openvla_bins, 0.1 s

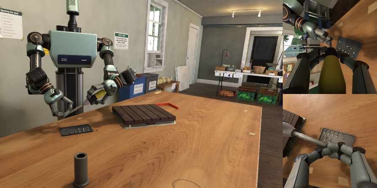R -359 102 983, 59 80 15, -54 52 -67, 0, tips 0 -3 129, 12 3 130, -12 3 130. L -257 24 1020, -80 52 -30, 31 79 53, 23, tips 0 25 145, 12 -13 146, -12 -17 146. Base. Camera 1168, 5 -98 -21

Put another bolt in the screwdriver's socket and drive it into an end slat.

128 128 128 119 130 131 0 128 128 128 128 128 128 128 128 128 128 128 128 128 128 128 17 128 128 128 128 128 128 128 128 128 128 128 128
